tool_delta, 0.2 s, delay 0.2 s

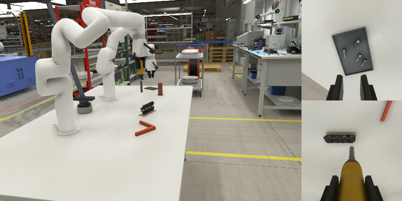R -70 180 1448, 0 100 0, -56 0 -83, 35. L -9 378 2199, 0 100 0, -84 0 -55, 23. Camera 507, -1 27 96, 100 4 0

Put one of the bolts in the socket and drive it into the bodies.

R500500499500500500466 L492485560500500500486
